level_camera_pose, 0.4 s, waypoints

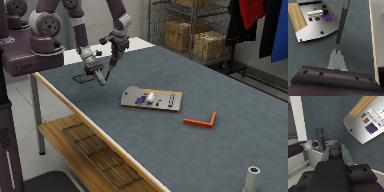R -117 587 1614, -14 85 51, 67 46 -58, 36. L -202 781 1690, 52 66 -54, -72 0 -69, 2. Base. Camera 845, 1 45 89, 100 -2 0
R471647654486585551567546442036 L449695672552566446428500431002 B500500500

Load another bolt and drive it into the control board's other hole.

R470647654486585551567546442027 L449695673551566446428500431000
